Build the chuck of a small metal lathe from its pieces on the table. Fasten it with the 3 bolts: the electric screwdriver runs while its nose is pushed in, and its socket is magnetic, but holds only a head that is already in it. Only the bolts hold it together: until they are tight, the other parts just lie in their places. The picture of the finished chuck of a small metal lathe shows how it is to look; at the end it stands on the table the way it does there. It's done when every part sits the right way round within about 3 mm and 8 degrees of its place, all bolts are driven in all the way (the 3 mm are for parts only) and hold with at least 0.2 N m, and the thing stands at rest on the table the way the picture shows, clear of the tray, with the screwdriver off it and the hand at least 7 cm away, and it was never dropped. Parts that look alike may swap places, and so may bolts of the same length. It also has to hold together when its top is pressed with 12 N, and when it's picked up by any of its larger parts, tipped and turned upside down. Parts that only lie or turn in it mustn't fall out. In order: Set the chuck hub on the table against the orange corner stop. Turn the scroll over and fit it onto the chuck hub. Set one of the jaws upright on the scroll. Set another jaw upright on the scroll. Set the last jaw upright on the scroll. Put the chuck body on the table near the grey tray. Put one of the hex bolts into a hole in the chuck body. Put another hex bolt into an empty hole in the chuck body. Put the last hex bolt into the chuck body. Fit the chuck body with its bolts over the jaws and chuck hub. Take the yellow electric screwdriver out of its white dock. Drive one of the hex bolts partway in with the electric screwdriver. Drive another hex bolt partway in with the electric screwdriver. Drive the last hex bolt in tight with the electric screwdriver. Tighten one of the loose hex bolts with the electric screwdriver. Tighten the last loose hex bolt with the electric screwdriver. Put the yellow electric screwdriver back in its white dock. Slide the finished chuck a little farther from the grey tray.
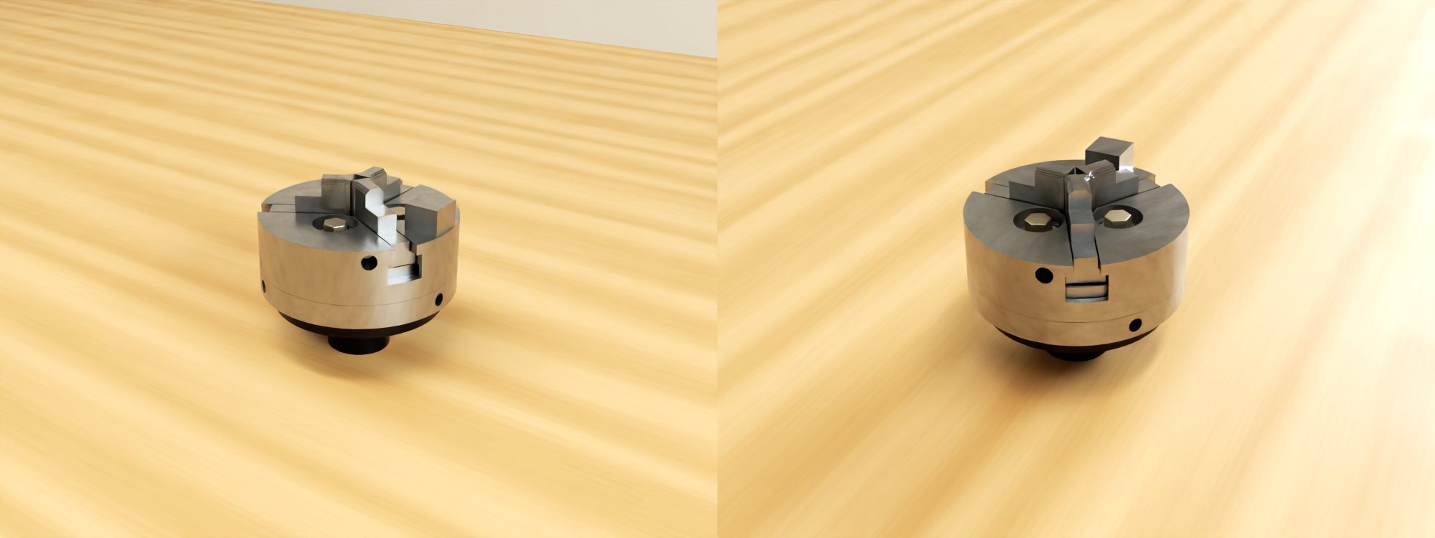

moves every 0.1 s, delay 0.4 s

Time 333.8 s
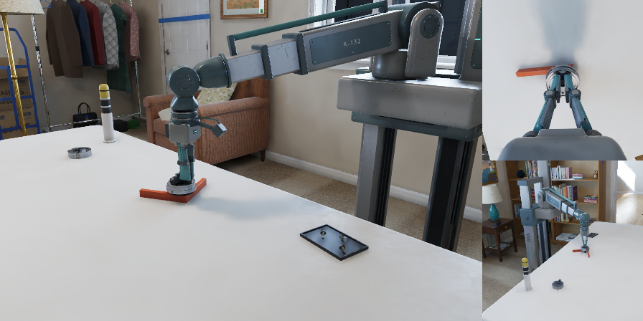C518 R464581479501600501464501407007e488519484

R501497500
R502492500
R504486500500500500540
R505480499500500500540
R506478499500500500540
R505478498500500500540
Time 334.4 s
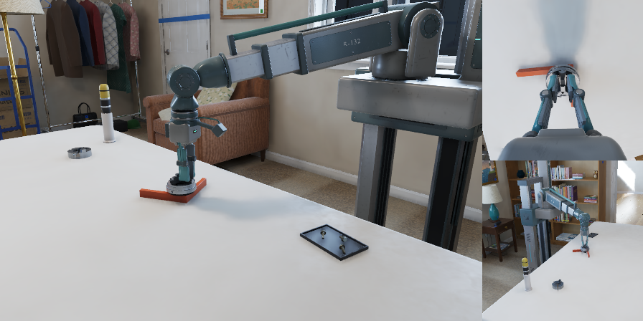C518 R464580479501600501464501407017e488518484

R503483499500500500540
R502491499500500500540
R500497500500500500540
R500499500500500500540
R500500500500500500529
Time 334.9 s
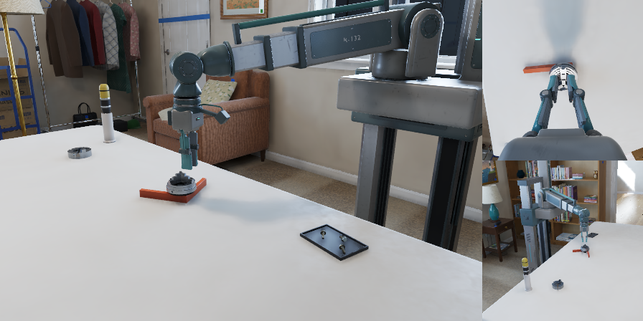C518 R466571478501600501464501407017e490511484

hold
hold
hold
hold
hold
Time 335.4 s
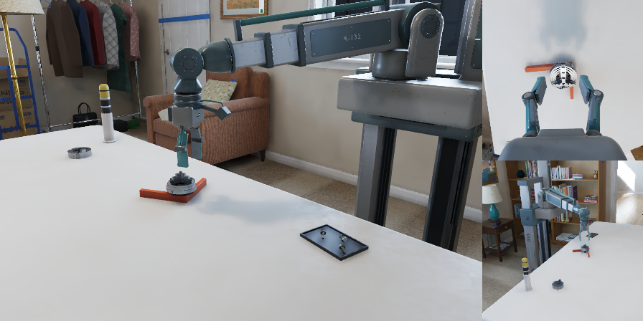C518 R467570478501600501464501407060e490510484

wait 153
B500497500
B500490500
B500481500
B500472500
R499500501 B500463500
B500455500
B500449500
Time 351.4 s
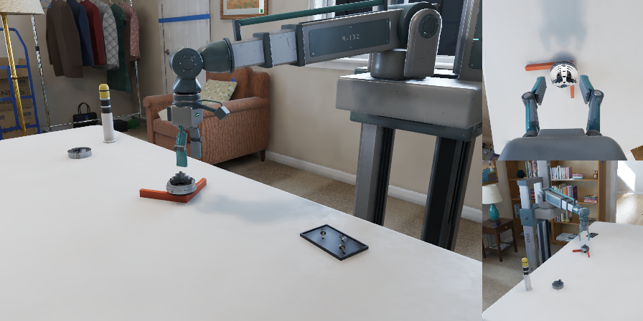C518 R464570481500600501464501407060e488510486

B500443499
B500437499
B499433500
B499430500
B500427500
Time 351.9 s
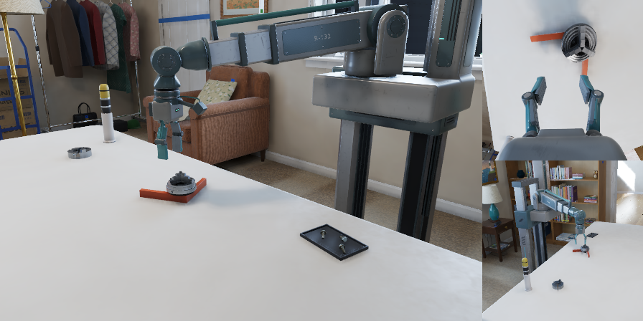C518 R448570498500600501464501407060e471510503

B501426500
B500426500
B499427499
B500429499
B501432500
